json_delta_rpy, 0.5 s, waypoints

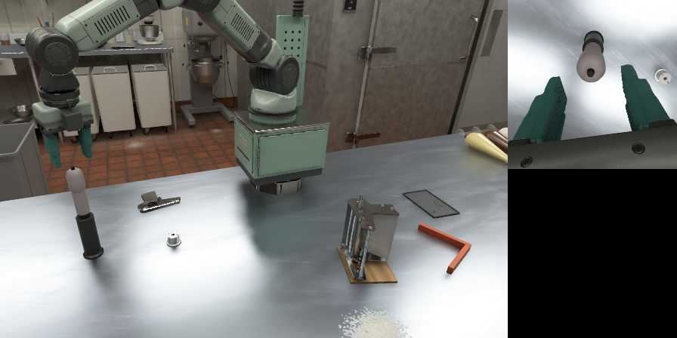R 202 -593 272, -12 -6 -99, -48 87 0, 56. Camera 975 -466 579, -84 32 -44, 35 94 1

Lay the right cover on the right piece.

{"arm": {"position": {"x": -54.5, "y": 21.9, "z": -8.1}, "rotation": {"roll": 1.5, "pitch": -1.0, "yaw": -28.6}}}
